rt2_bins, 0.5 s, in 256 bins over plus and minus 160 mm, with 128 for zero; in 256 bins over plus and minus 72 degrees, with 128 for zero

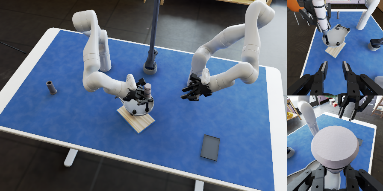R 472 80 325, -39 67 -63, 87 50 0, 34. L 418 270 350, 0 -72 -70, -100 0 0, 39. Camera 1166 220 1309, -57 -13 -81, -24 97 2

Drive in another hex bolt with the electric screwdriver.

0 128 129 127 128 128 128 255 128 128 128 128 128 128 140
